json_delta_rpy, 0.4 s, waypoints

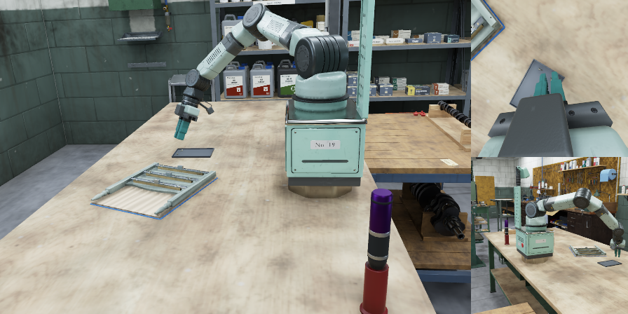R 512 -319 826, 33 30 -89, 66 -75 0, 11. Camera 81 1213 1284, 13 -93 -33, -99 -12 -5

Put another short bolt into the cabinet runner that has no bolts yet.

{"arm": {"position": {"x": -0.5, "y": -0.2, "z": -6.7}, "rotation": {"roll": -0.6, "pitch": 0.3, "yaw": -0.6}}}
